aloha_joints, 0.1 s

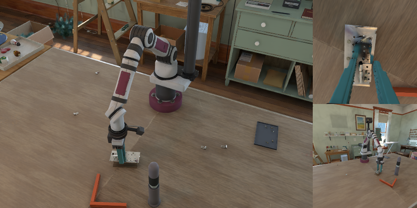R joints -2 43 94 -13 49 57, 437 16 817, 0 0 -100, 93 38 0, 30. Camera 989 457 1718, -66 -34 -67, -45 89 -1
[-0.035, 0.757, 1.648, -0.222, 0.862, 0.990, 0.37]

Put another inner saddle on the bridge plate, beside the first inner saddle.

[-0.048, 0.708, 1.656, -0.230, 0.902, 0.979, 0.37]
